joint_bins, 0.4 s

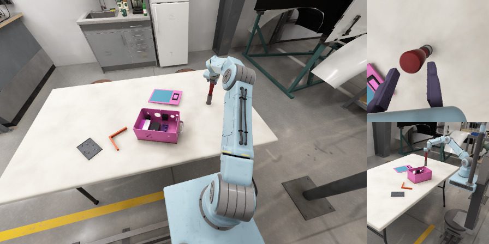R joints 26 61 21 58 -58 55 -140, 761 -262 982, 30 -32 -90, -74 -67 0, 48. Torso joints 582. Base. Camera 13 166 1563, 61 -16 -78, -25 -97 0

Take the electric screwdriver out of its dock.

128 136 127 119 128 127 126 169 128 128 128 128
